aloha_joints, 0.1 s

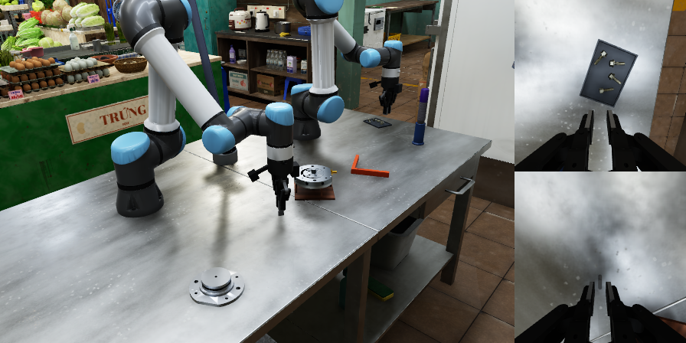R joints 17 11 127 138 90 -41, 445 -161 49, -1 0 -100, -85 52 0, 16. L joints -75 -4 135 132 90 -75, 287 739 86, 0 0 -100, 0 100 0, 19. Camera 1184 -959 673, -65 62 -43, 70 71 -4
[-1.305, -0.062, 2.359, 2.296, 1.571, -1.301, 0.23, 0.297, 0.195, 2.212, 2.409, 1.570, -0.724, 0.19]

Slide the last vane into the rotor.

[-1.305, -0.062, 2.359, 2.296, 1.571, -1.301, 0.23, 0.297, 0.209, 2.218, 2.428, 1.570, -0.724, 0.19]
